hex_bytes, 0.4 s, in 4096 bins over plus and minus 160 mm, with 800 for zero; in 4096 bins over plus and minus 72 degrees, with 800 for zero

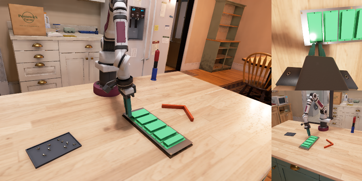R 5 388 650, 18 98 10, 46 1 -89, 11. Camera 431, 4 39 92, 100 -9 0

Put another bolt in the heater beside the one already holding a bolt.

6C48407B07948E1CABB43
